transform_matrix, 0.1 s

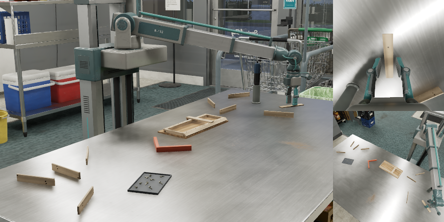R 820 376 25, 0 0 -100, 86 -52 0, 38. Base. Camera 1688 -1865 578, -58 78 -25, 80 59 -1
matrix: 0.515 0.857 -0.002 0.820 0.857 -0.515 -0.001 0.376 -0.002 -0.001 -1.000 0.025; gripper: 0.038
base: 0.000 0.000 0.000

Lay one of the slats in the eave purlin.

matrix: 0.516 0.857 -0.001 0.820 0.857 -0.516 -0.001 0.376 -0.001 -0.001 -1.000 0.020
